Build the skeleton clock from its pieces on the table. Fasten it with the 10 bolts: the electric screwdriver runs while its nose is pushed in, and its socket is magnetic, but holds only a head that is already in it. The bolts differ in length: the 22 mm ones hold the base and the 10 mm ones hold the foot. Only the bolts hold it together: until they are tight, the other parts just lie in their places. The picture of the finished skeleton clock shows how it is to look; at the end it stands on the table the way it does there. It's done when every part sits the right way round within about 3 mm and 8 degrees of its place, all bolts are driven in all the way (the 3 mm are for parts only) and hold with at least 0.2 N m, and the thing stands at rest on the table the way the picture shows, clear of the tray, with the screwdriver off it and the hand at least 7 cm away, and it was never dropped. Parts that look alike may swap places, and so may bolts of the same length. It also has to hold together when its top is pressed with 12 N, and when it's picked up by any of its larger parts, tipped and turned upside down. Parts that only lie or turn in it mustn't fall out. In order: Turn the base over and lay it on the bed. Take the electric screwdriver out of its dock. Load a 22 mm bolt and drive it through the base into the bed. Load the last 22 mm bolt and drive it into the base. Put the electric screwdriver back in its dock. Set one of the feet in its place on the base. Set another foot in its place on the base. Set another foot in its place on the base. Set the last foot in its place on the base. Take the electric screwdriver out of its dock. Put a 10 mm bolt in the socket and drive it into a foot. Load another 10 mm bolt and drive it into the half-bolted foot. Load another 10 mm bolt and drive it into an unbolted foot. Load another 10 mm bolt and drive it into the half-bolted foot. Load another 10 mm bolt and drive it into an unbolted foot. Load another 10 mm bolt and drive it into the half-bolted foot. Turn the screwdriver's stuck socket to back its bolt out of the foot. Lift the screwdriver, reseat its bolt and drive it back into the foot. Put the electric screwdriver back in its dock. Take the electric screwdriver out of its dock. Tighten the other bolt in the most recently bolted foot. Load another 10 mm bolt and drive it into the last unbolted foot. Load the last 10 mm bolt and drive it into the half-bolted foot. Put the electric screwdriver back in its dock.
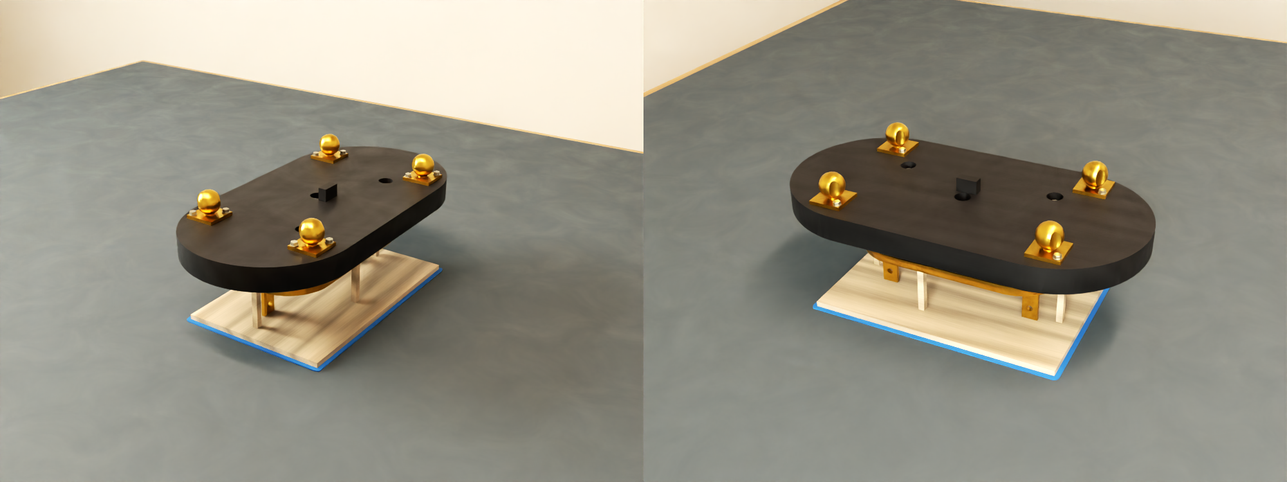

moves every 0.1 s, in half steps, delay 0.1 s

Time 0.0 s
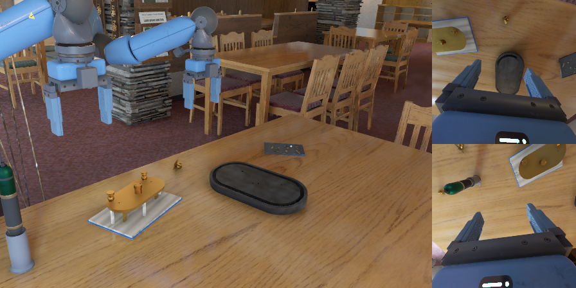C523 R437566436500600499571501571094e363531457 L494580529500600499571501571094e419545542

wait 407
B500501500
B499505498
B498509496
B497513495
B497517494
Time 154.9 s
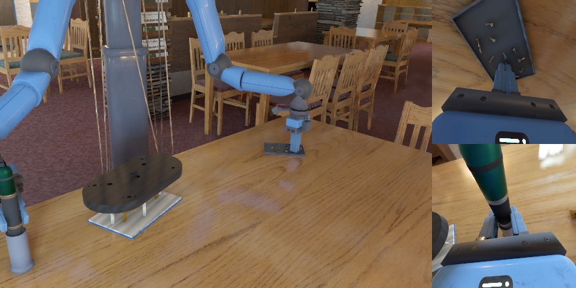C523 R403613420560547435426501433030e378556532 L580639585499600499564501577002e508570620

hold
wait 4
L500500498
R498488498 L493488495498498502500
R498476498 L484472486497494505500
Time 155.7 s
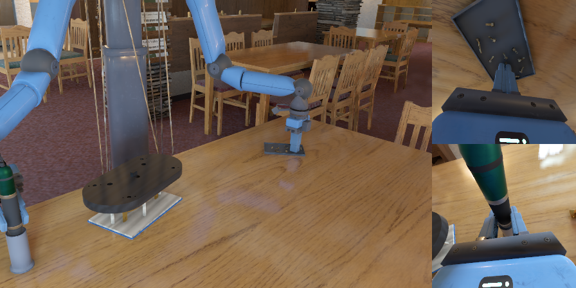C523 R403612420560547435426501433030e378556532 L580639585499600499564501577002e508570620

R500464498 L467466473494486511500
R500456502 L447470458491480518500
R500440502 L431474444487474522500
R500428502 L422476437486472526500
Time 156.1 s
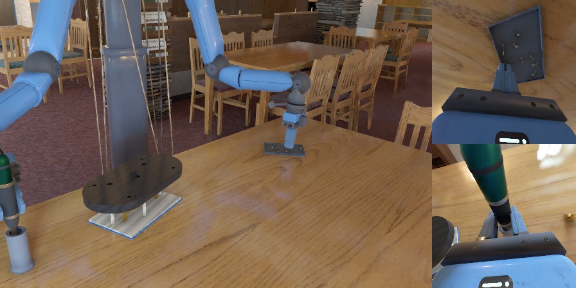C523 R402604420559547434426500433030e379558535 L571632577490599493554511584002e506570619

R500422502 L419476435486472528500
R505426505498498498500 L420474437486472528500
R526442526500488498500 L421472435488472528500
R548460551498478500500 L421470433488472530500
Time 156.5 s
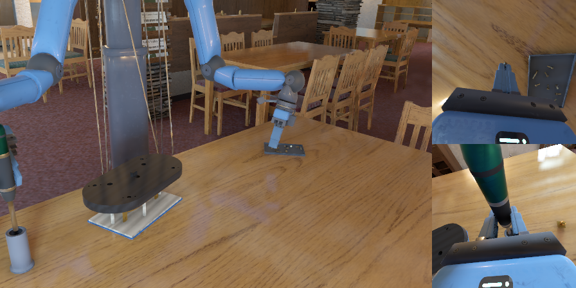C523 R404589421560547435427500432030e379560538 L553627563473594480531528591002e503571619

R561470566498474500500 L421472431488472530500
R565474571500472500500 L421476433490474530500
R567476571500470500500 L421478433491476532500
R569478568500470500500 L423478433491476532500
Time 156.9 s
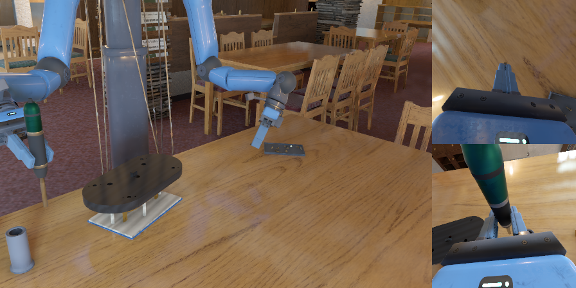C523 R417582435571547448441500419030e382564544 L536621548458585467505538592002e499572619

R569476566500472498500 L423476431493476533500
R569472566500472498500 L422476429493478533500
R565474569500470500500 L423478431493480533500
R565476571500470500500 L421480435493480533500
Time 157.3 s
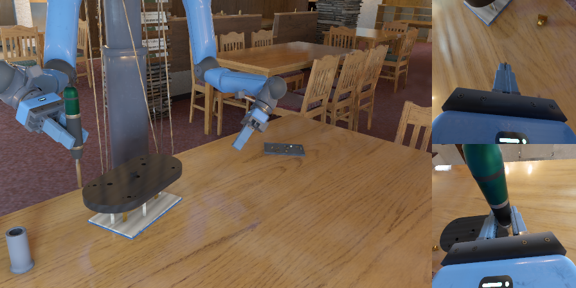C523 R431577450580547464459500409030e385566548 L519616533445571455480540589002e497572618

R565474571500470500500 L421480433495480535500
R563472569500472498500 L421482431495482535500
R563474567500472498500 L421482431495484535500
R565476567500472500500 L421484433497486535500
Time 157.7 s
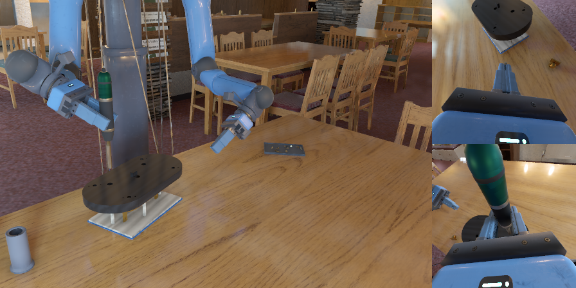C523 R445572465586548482480500402030e388567551 L501612518435554446458535584002e494572616

R556478562500474500500 L421484431497488535500
R543482554500478498500 L423484431497488535500
R528492536502486498500 L423480433498490537500
R517502520500492500500 L423476435498492537500
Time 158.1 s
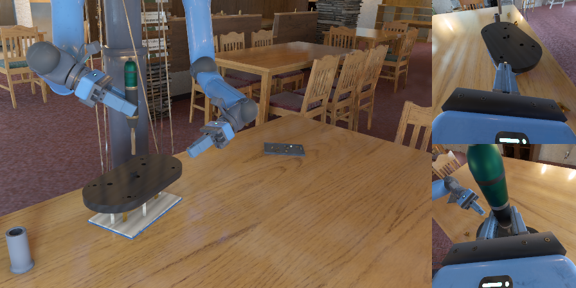C523 R456568477588548497497500400030e391568553 L484609503428535440444522580002e494571611

R507504509 L425478435499494535500
L427480434499494535500
R498498500500500498500 L434482439499496531500
L443486448500496524500
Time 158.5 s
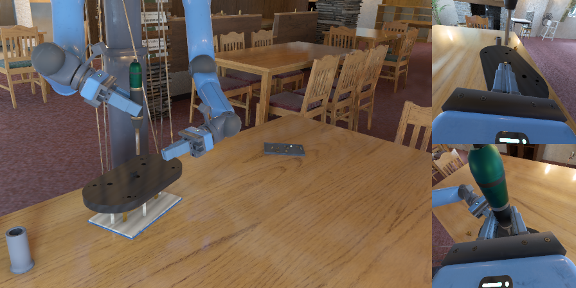C523 R458569479588548499499500400030e392568553 L468604489424514437437507577002e493568600

L453490459500498516500
L463494467500500510500
L470496474
L473498482
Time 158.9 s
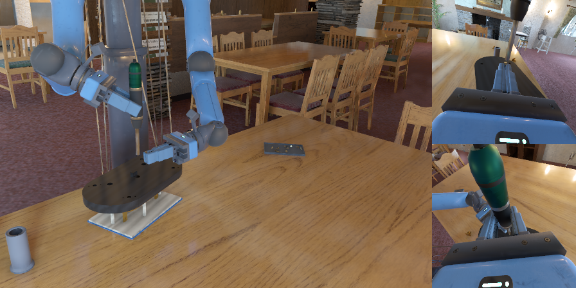C523 R458569479588548499499500400030e392568553 L459602480423505436436499577002e491563589

L482500491
hold
hold
hold
hold
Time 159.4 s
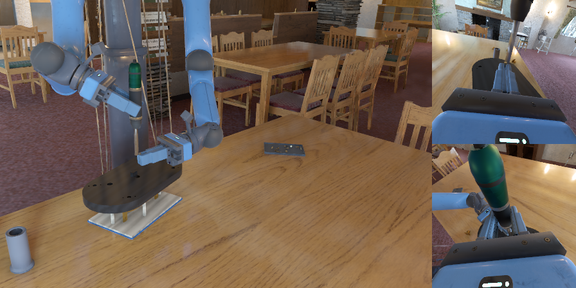C523 R457569479587549499499499400030e392568553 L456602479423505436436499577002e490562586

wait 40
R505496503
R507494503
R509492505
R509492505
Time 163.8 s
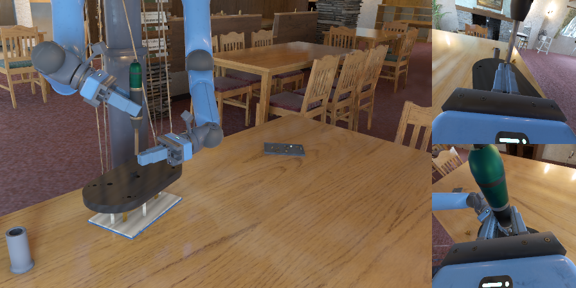C523 R458569479587549499499499400030e392568553 L456602478424505436436499576002e490562586

R509492505
R511490504
hold
hold
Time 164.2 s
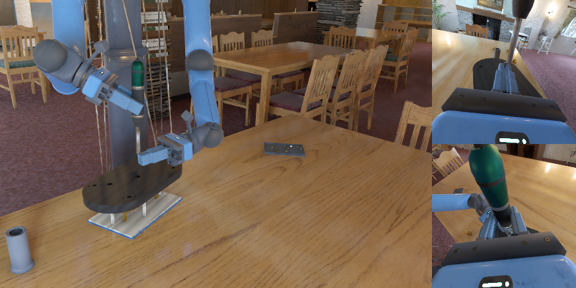C523 R459568479587550500499501400030e393568553 L456602478424505435435499576002e490562586

R504498499
R504502501
hold
hold
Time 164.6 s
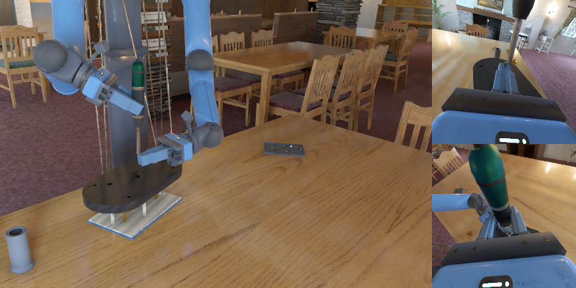C523 R459569479587550500499501400030e393568553 L456602478424505435435499576002e490562586

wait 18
R506494499
R506492499
R508490497
R510490497
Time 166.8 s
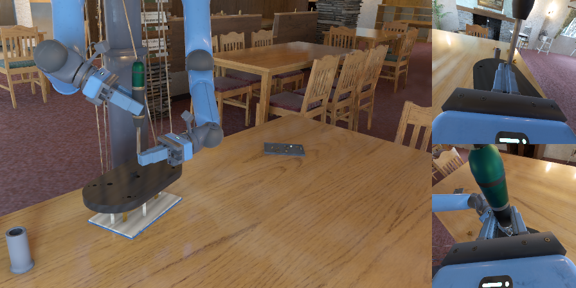C523 R459569479587550500499501400030e393568552 L456602478424505435435499576002e490562586

R512492496
R512494496
hold
R510496497
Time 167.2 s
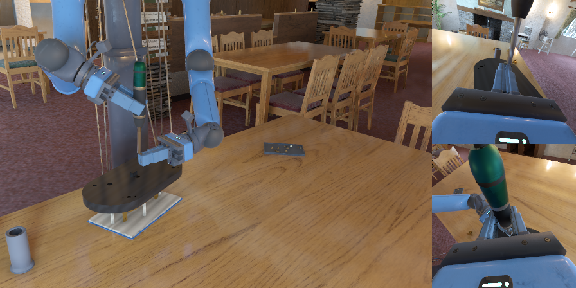C523 R460568479586551500499502400030e393567551 L457602478424505435435499576002e490562586

R510498498
R508500501
hold
hold
